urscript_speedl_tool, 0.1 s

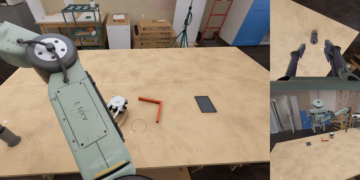R -527 319 269, 0 100 0, -92 0 -40, 60. Base. Camera 556, 0 68 73, 100 0 0

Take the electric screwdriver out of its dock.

speedl(in_tool([0.009, -0.005, 0.051, 0.00, 0.00, 0.00]), a=5)
rq_move(128)
set_base([0.000, 0.000, 0.00])
